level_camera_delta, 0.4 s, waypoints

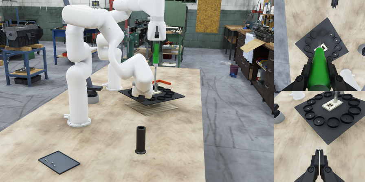R 32 449 1346, -3 63 78, 99 12 -6, 2. L 114 218 1532, 1 100 -2, -100 1 6, 34. Camera 596, 1 29 96, 100 -2 0

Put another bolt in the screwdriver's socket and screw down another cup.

R568503605522495487499 L500499500500500500466
